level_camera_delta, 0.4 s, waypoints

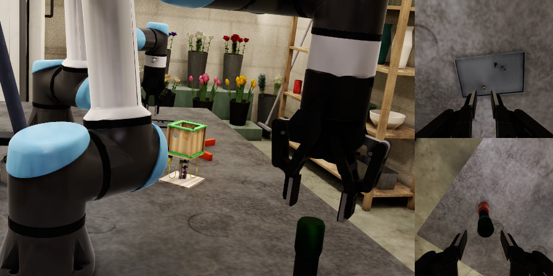R 154 208 551, 0 100 0, -83 0 55, 59. L -162 375 1724, -1 100 -1, 100 1 1, 25. Camera 439, 3 26 97, 100 -10 0

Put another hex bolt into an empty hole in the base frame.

R500500500 L500521503501501500500
